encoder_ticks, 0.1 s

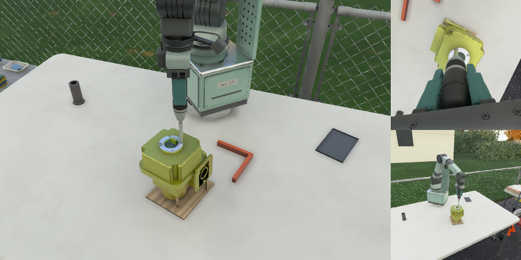R joints -48 24 11 95 -5 62 85, 268 373 357, 0 0 -100, 41 91 0, 36. Camera 514 995 810, -32 -69 -65, -91 42 0
1501,2319,2175,3126,1989,2751,3014,36

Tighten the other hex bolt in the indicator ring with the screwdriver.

1501,2323,2174,3119,1988,2756,3014,1
